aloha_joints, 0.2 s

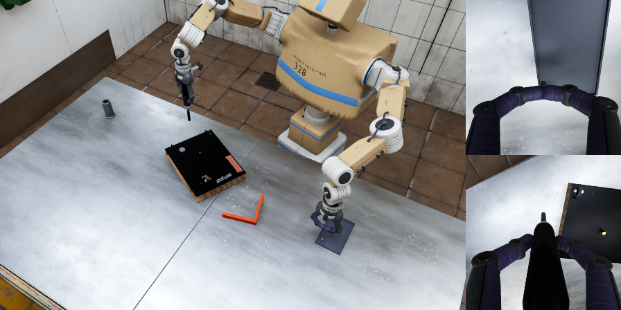R joints 125 26 -130 68 -78 35 46, 486 -344 208, 2 0 -100, 17 99 0, 22, tips 0 -19 146, 0 20 146. L joints 97 31 -115 54 -74 16 34, 495 388 42, 0 0 -100, -17 99 0, 0, tips 0 7 130, 0 -6 130. Torso joints 432. Base. Camera 1240 671 1270, -47 -47 -75, -70 71 0
[1.690, 0.544, -2.002, 0.944, -1.286, 0.274, 0.597, 0.00, 0.000, 0.007, 0.130, 0.000, -0.006, 0.130, 2.184, 0.455, -2.262, 1.191, -1.367, 0.610, 0.800, 0.18, 0.000, -0.019, 0.146, 0.000, 0.020, 0.146, 0.432, 0.000, 0.000, 0.000]

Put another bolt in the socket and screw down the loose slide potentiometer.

[1.681, 0.542, -1.963, 1.029, -1.287, 0.230, 1.046, 0.00, 0.000, 0.002, 0.127, 0.000, 0.002, 0.125, 2.160, 0.465, -2.252, 1.204, -1.350, 0.587, 0.816, 0.06, 0.000, 0.009, 0.133, 0.000, -0.021, 0.120, 0.443, 0.000, 0.000, 0.000]
